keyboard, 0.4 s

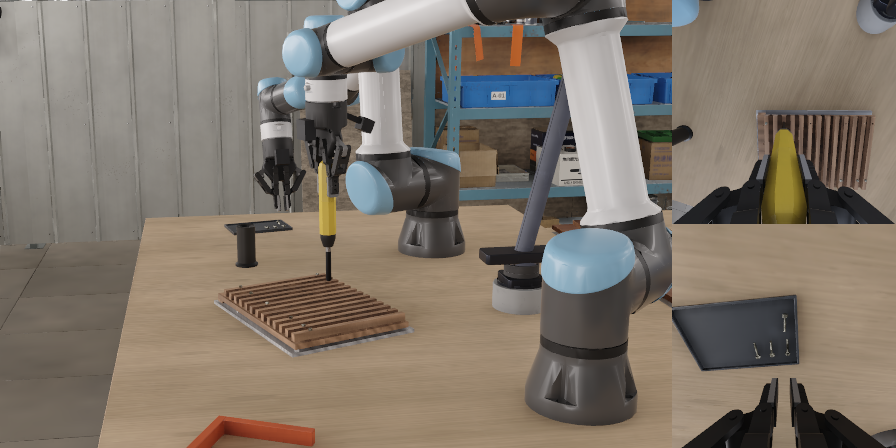R -134 467 2245, 8 95 -29, 96 0 26, 12. L -16 318 1695, 1 100 1, 50 0 -87, 29. Camera 539, 0 23 97, 100 0 0

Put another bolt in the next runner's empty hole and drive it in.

R> a1 f1 w5 k2 l1 L> d1 r15 x9
